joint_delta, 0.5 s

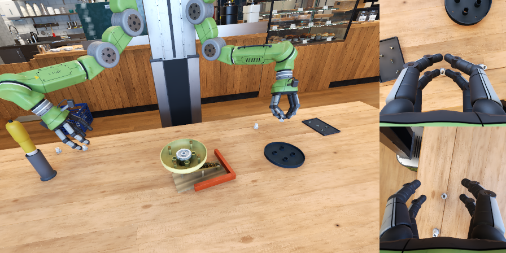R joints 50 -4 47 46 135 147 63, 339 -414 57, -8 46 -88, 98 18 1, 82, tips 19 -52 150, 18 46 150, -18 46 150, -18 -46 150. L joints 50 -30 42 82 53 -96 58, 384 401 54, 46 -8 -89, -17 -98 0, 1, tips 18 10 145, 18 -8 144, -18 -12 145, -18 12 145. Torso joints 766. Base. Camera 971 -53 437, -84 8 -53, 14 99 -7

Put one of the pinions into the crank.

R500500500500500500500436t500525498i500480497m500480497r500520497 L333506534499443518646499i500500500m500505498r500495498 B500500500
